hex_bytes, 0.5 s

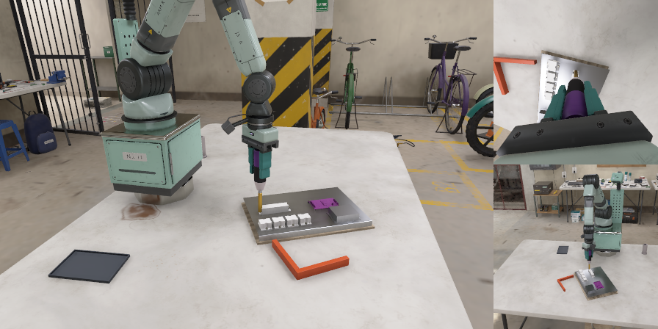R 26 360 844, -1 100 0, -58 -1 81, 33. Camera 1271, -1 37 93, 100 2 0

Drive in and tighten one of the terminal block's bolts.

800800800800800800FE1
